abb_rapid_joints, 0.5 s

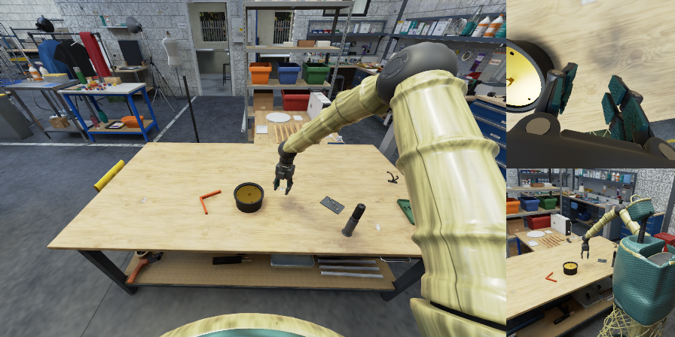R joints 121 10 21 90 -37 -40 -117, 818 -132 151, 0 0 -100, -49 -87 0, 50. Torso joints 703. Base. Camera 136 2 805, 79 2 -61, 3 -100 0
MoveAbsJ [121.3,9.9,21.3,89.8,-37.4,-40.2,-116.9], vmax, fine, tool0;
g_MoveTo 50.1;
Set_torso [703.2];
Set_base [0.0,0.0,0.0];

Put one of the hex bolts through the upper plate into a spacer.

MoveAbsJ [123.4,11.6,15.5,91.9,-32.6,-37.5,-104.4], vmax, fine, tool0;
Set_base [-0.2,0.0,0.0];
